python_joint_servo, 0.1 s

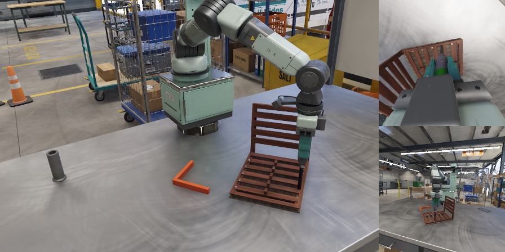R joints 17 62 41 74 -42 59 -9, 595 20 160, 0 0 -100, 62 -78 0, 30. Camera 1164 -625 656, -80 40 -44, 47 88 -6
arm.servo_j([0.295, 1.082, 0.708, 1.290, -0.731, 1.026, -0.149])
arm.gripper.move(0.030)

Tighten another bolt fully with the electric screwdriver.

arm.servo_j([0.293, 1.088, 0.703, 1.292, -0.735, 1.015, -0.147])
arm.gripper.move(0.000)
